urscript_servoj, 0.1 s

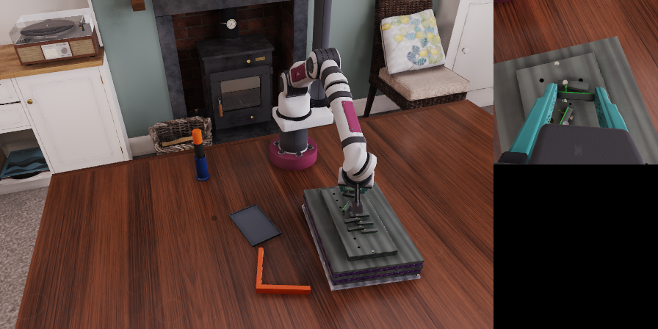R joints 4 52 72 -22 112 163, 373 37 892, -54 29 -79, 46 89 1, 43. Camera 1127 -416 1604, -79 17 -59, 25 97 -5
servoj([0.0660, 0.9002, 1.2489, -0.3820, 1.9533, 2.8427])
rq_move(119)

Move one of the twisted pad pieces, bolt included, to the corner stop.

servoj([0.0956, 0.7686, 1.3932, -0.3578, 1.7632, 2.8924])
rq_move(131)
